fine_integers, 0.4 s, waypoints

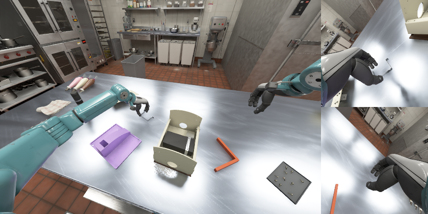R 608 -261 245, 0 0 -100, 100 0 0, 30, tips 15 24 124, 22 69 125, 4 69 125. L 632 263 60, 0 0 -100, -91 42 0, 36, tips 15 -21 124, 21 -72 125, 4 -72 125. Base. Head 16 41. Camera 182 23 532, 73 20 -65, 27 -96 0
60796,-26123,24542,22253,22147,16,3025,1500,2400,12432,2156,6906,12505,373,6945,12530,63156,26343,5976,16865,-26466,25,3557,1512,-2140,12423,2085,-7170,12520,397,-7224,12514,0,0,0,2724,7090

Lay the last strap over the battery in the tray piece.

60772,-26095,24533,22253,22148,16,3023,1488,2376,12420,2153,6911,12503,370,6950,12526,63181,26457,3967,16864,-26466,24,249,1776,-4806,11655,2084,-5569,12110,398,-6397,12254,0,2,0,2719,7090
